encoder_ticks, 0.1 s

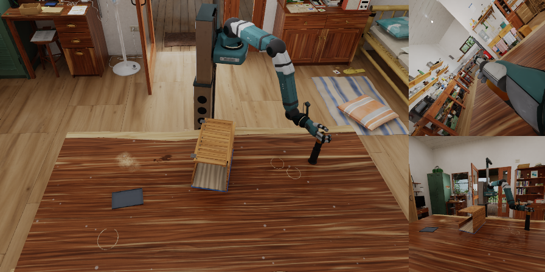R joints 46 81 73 -63 90, 621 -523 211, 99 -15 0, -15 -99 0, 0, tips 64 95 80, 23 80 105, 5 84 111. Torso joints 756. Base. Camera 158 -1765 1282, -11 72 -69, 99 15 1
2566,2966,2877,1326,3073,0,64,95,80,23,80,105,5,84,111,756,0,0,2048

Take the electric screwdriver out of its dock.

2567,3005,2838,1325,3072,0,64,96,80,23,80,104,5,84,111,756,0,0,2048
